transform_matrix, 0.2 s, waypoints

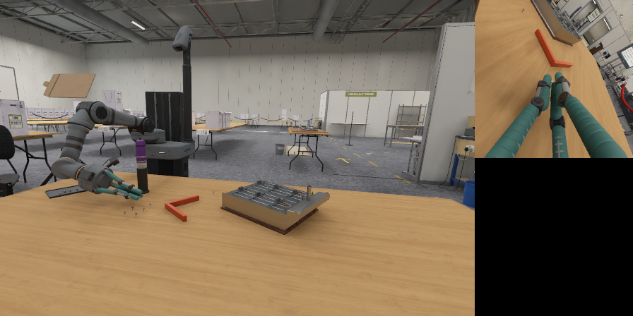R 626 270 801, 1 96 -27, 0 27 96, 10. Base. Camera 1300 749 1086, -96 -18 -19, -19 98 2
matrix: -1.000 0.002 0.010 0.626 0.011 0.270 0.963 0.270 -0.001 0.963 -0.270 0.801; gripper: 0.010
base: 0.000 0.000 0.000

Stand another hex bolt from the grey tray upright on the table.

matrix: -1.000 0.001 0.006 0.626 0.007 0.265 0.964 0.271 0.000 0.964 -0.265 0.790; gripper: 0.008
